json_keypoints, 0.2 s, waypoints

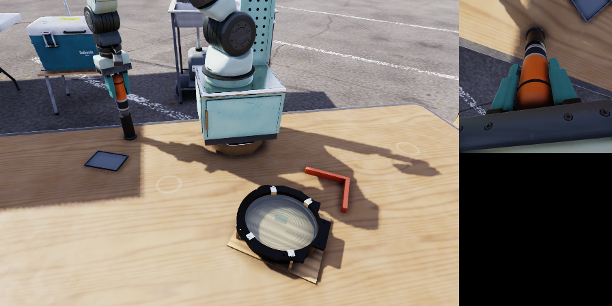R -78 -380 179, 0 0 -100, 54 -84 1, 37. Camera 814 -186 591, -77 16 -62, 18 98 2
{"arm": {"points": [-77.9, -379.9, 299.4, -92.8, -356.6, 179.3, -62.4, -404.4, 179.6]}}

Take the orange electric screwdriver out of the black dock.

{"arm": {"points": [-79.0, -379.5, 302.4, -90.4, -360.0, 182.3, -65.4, -399.2, 182.5]}}
